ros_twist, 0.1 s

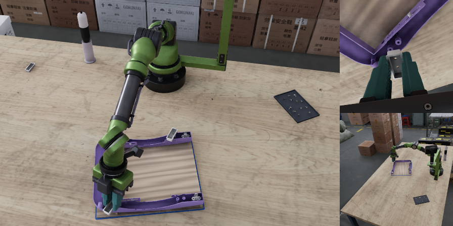R 616 -21 72, 18 -7 -98, 32 95 -1, 20. Camera 1114 230 961, -69 -13 -71, -18 98 0

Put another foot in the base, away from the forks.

twist: {linear: {x: -0.011, y: 0.003, z: -0.005}, angular: {x: 0.00, y: 0.00, z: 0.00}}
gripper: {position: 0.000}
